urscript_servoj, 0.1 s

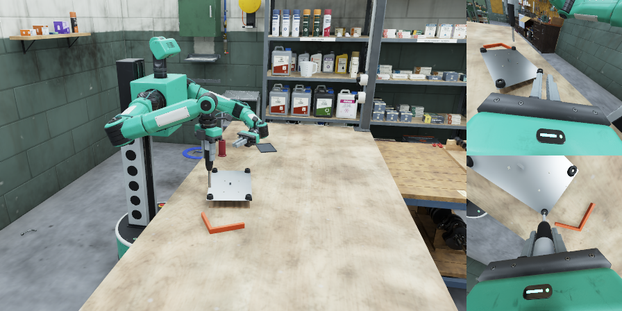R joints 69 83 -50 91 -93 110 -47, 490 -624 221, 0 0 -100, 81 -58 0, 31. L joints 69 10 -82 76 -30 55 -86, 515 -210 134, -50 -86 -15, -87 50 0, 10. Torso joints 519. Base. Camera 854 -1918 720, -19 92 -35, 98 20 0
servoj([1.2096, 1.4399, -0.8661, 1.5908, -1.6194, 1.9157, -0.8265]) # right
rq_move(183) # right
servoj([1.2088, 0.1709, -1.4365, 1.3317, -0.5305, 0.9577, -1.4960]) # left
rq_move(232) # left
set_torso([0.519])
set_base([0.000, 0.000, 0.0000])

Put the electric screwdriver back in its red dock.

servoj([1.2123, 1.4378, -0.8633, 1.5992, -1.6164, 1.9224, -0.8157]) # right
rq_move(207) # right
set_base([0.000, 0.000, 0.0001])
